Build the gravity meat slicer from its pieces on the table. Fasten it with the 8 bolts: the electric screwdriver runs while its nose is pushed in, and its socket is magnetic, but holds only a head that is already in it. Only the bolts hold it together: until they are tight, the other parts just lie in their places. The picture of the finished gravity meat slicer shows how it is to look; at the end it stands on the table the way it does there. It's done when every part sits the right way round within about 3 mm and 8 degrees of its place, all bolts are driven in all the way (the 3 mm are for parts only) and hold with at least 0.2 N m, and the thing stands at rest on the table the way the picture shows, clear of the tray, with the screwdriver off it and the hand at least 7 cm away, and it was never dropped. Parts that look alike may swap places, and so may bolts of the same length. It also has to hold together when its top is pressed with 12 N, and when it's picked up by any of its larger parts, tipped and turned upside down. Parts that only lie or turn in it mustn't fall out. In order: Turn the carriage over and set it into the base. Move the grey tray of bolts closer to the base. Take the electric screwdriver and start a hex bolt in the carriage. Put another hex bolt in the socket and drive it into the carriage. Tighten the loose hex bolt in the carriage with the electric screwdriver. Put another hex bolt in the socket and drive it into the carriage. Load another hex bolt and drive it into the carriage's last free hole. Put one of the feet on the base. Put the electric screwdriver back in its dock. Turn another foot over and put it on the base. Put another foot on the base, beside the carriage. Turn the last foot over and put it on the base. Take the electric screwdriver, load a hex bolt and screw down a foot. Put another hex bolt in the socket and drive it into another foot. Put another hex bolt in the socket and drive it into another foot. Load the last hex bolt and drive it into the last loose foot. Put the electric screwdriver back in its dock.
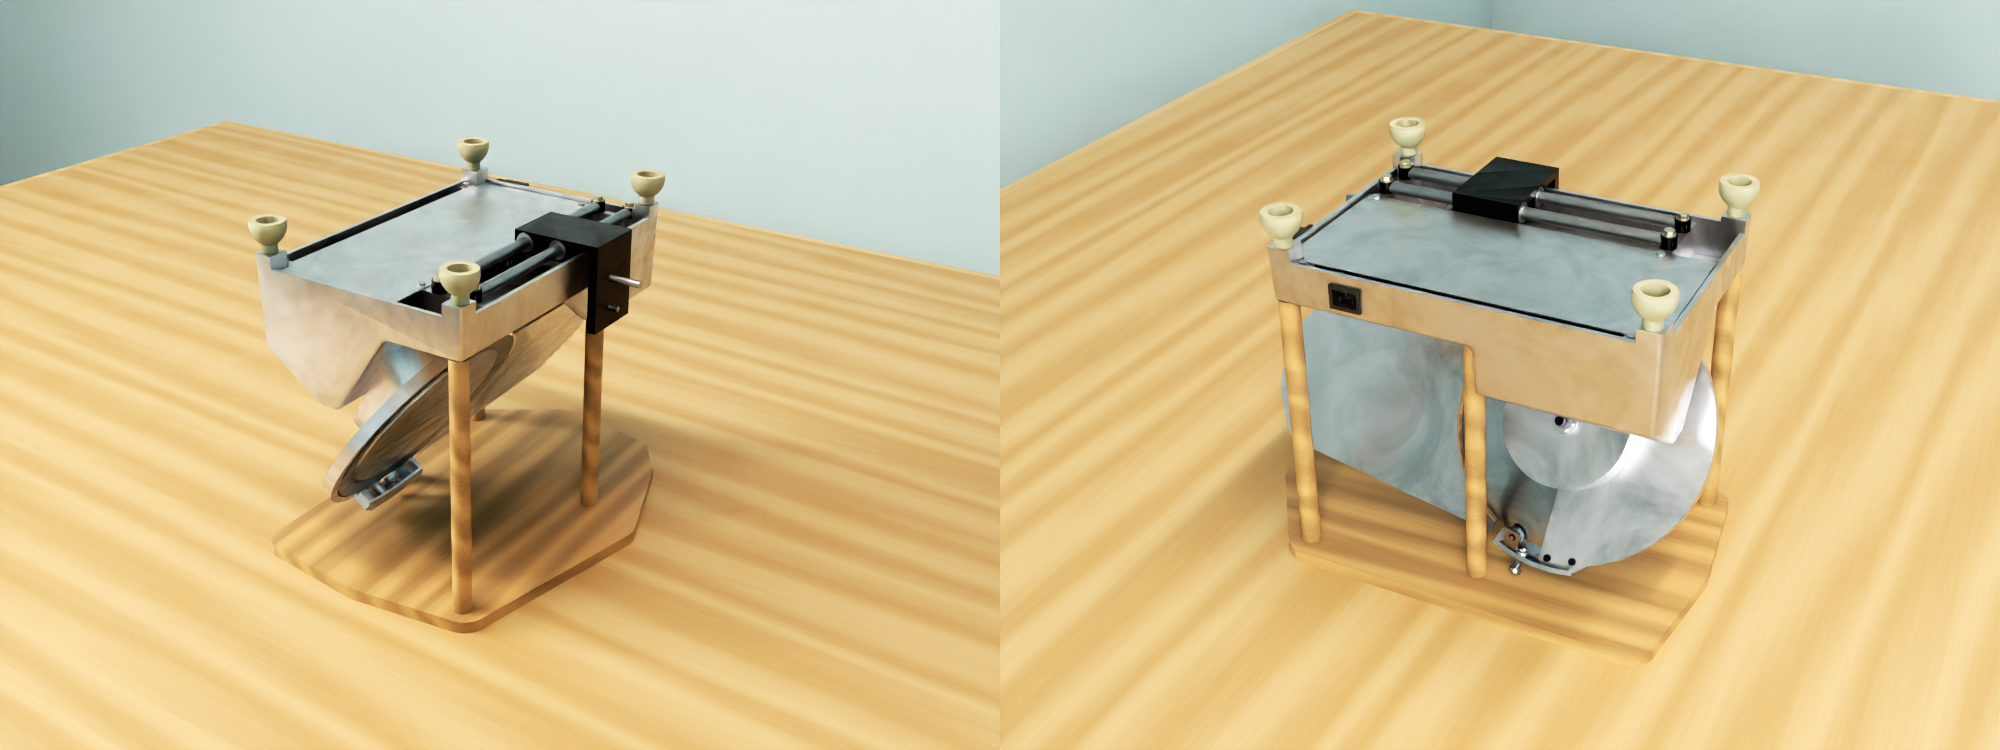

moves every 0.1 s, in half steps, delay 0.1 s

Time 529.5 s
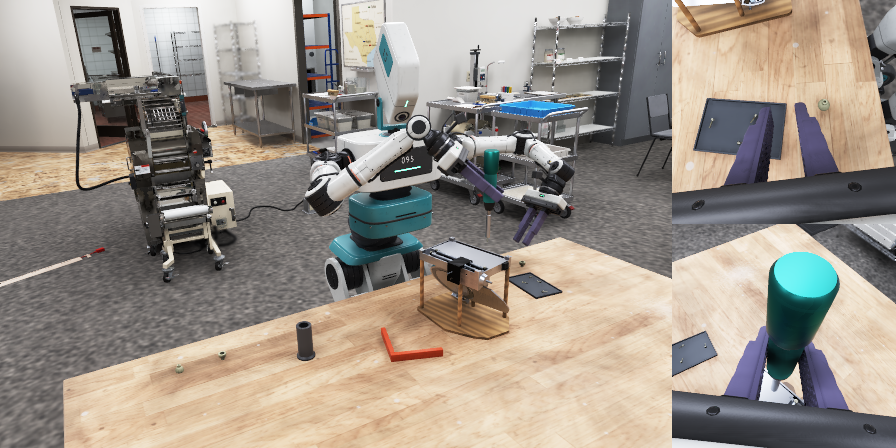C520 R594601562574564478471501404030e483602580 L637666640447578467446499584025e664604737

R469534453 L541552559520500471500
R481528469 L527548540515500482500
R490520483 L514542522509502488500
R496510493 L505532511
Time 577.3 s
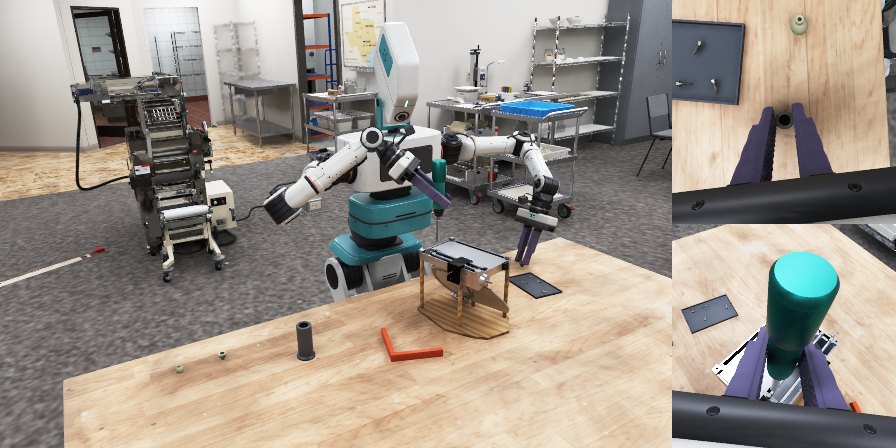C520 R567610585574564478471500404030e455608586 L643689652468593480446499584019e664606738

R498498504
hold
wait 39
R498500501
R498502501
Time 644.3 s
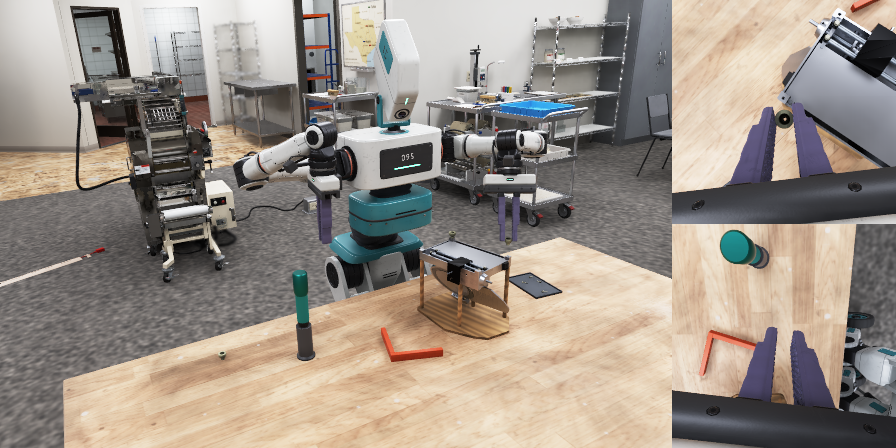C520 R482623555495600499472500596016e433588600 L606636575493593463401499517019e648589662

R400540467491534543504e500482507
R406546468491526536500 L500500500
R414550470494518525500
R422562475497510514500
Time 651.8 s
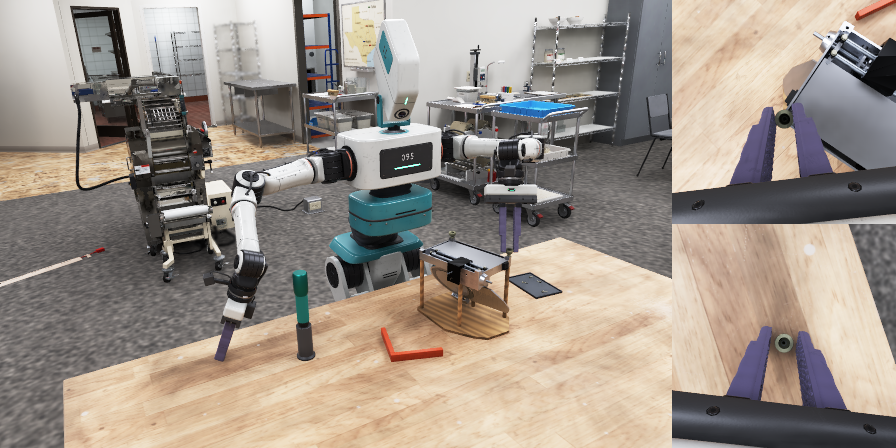C520 R414689532463593498497501600028e429599602 L605641568493592463401499517019e644592658

hold
R500500500
hold
hold
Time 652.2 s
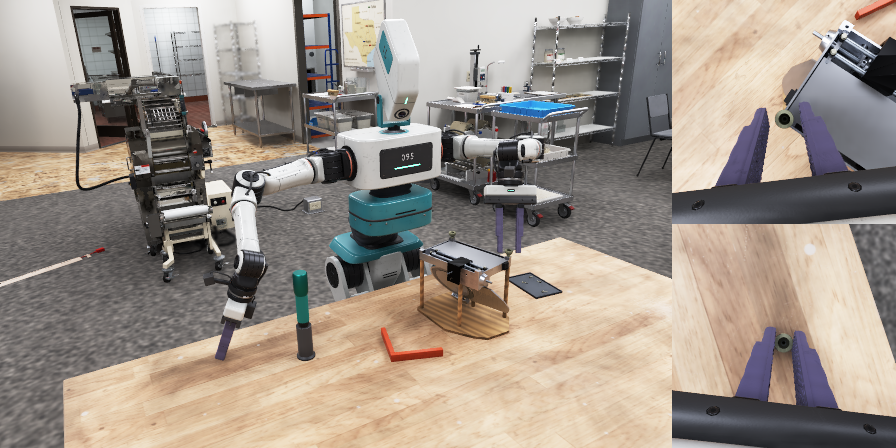C520 R414689532463593498497501600019e429599602 L605642569493592463401499517029e644592658

hold
L500500500
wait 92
R500492500 L500496500
R501482502 L500490500
R504466502 L501478502
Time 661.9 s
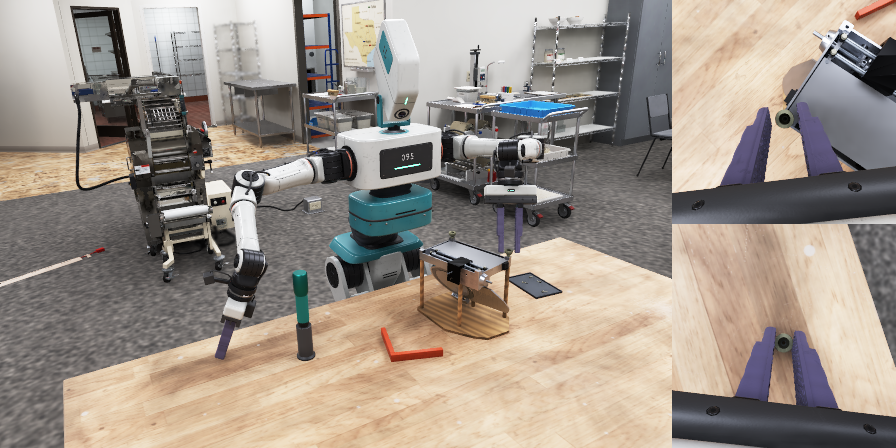C520 R414687532463593498497501600019e429599603 L605641569493592463401499517029e644592658

R507452503 L501470506
R519442507 L504470521503500501500
R533440515501500502500 L507474538506502499500
R547436523 L510484559508504498500
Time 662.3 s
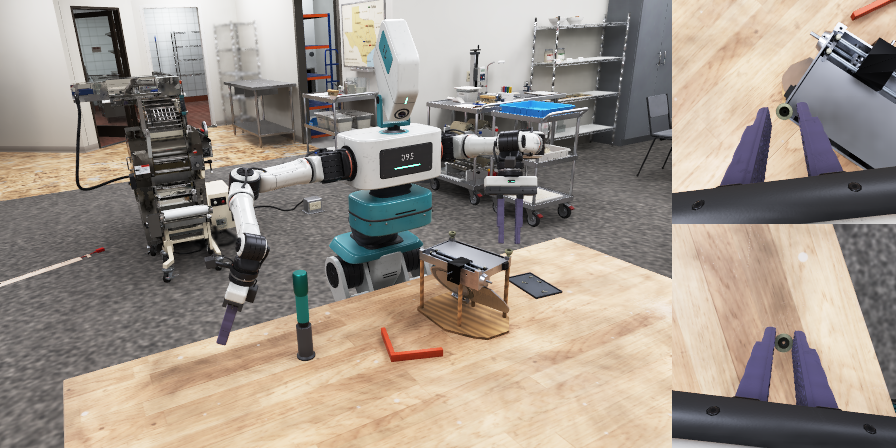C520 R417676533463593497497502600019e426597606 L605635572493593464401499517029e645589659

R560434529 L515500578510504497500
R566434532 L515518587511504495500
R566436532 L515532587512504497500
R569440533502500499500 L513546583512504497500
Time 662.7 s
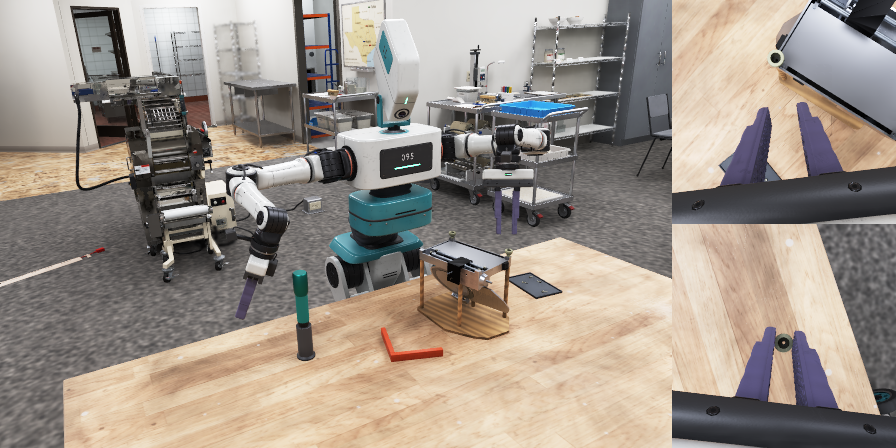C520 R430662539462592497497502600019e423596609 L608636589494595470402500520029e651589667

R573444535502496499500 L514554581514504496500
R577452535502486499500 L513558579514506496500
R583462532502474499500 L515560578513506499500
R588472533502458499500 L515560578513504499500
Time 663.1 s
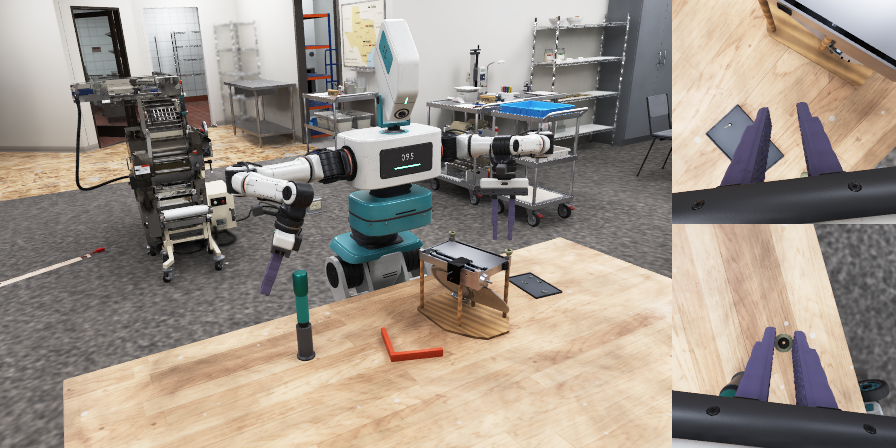C520 R447650547463593493489503599019e424594609 L611648606496598479403501524029e658593677

R593484534503446501500 L513558579514504496503
R595492536502442499500e508486493 L513556579514506496500e517514543
R595494536502438499500 L517554578512506497492
R594494539502436499500 L517552581512504497500
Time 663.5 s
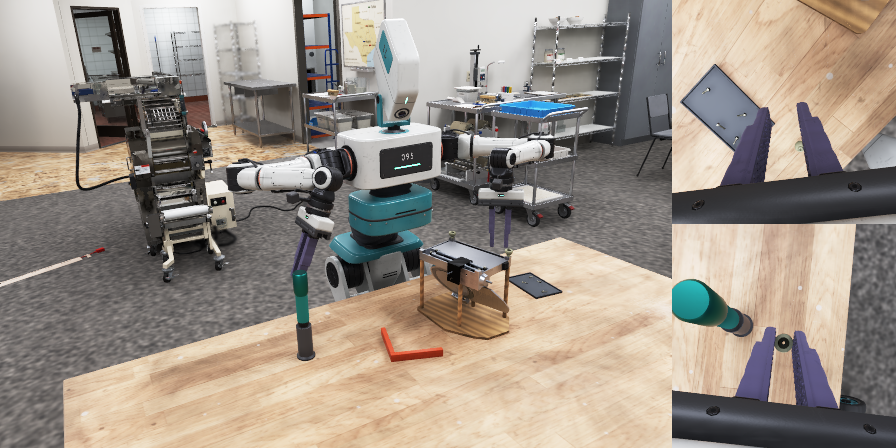C520 R467646554468592479451502587019e425592607 L614660623497599488404501527029e663598687

R596496538502438499500 L515550582512504497488
R598496539503438498500 L512548574511504498500
R599494540503436498500e524476481 L512550565511504498500
R597494540502436499500 L508546544509504499500
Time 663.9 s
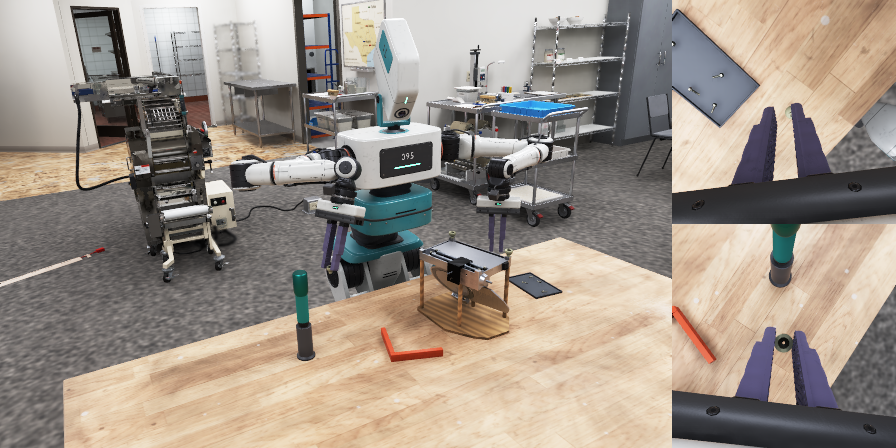C520 R486645562478592469419501559019e428590604 L617670639499600495405500530017e666602698

R597494540502438499500 L504540526
R598492539502438499500 L502530511502500499500
R601484539501438497500e539470476 L500522504502500499503
R599478540501436497500
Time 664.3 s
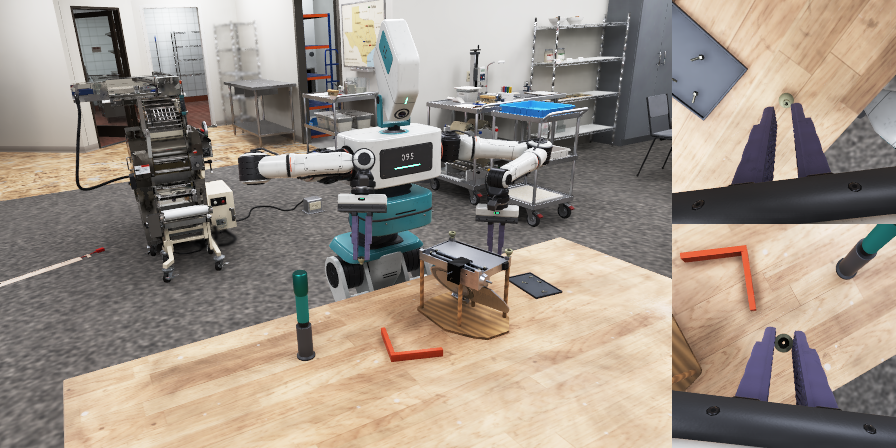C520 R508644571495593463401500515019e436584598 L618679646499600499405499532017e667606702

R598472541502436499500
R596470542502438499500
R597470540502438499500e547470485 L500500500500500500496
R588474538501442497500 Le500494500
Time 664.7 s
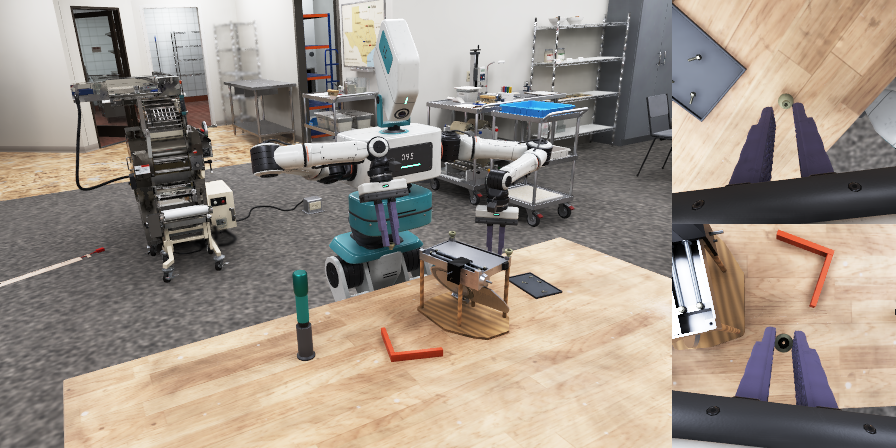C520 R529638581512593465405500468019e446577593 L618680646499600500405499532020e667606702

R575478534501450497500e535484488 L500500500
R552488524501464497500 L499500498500500500506
R533498515499478498500
R517500508499488498500
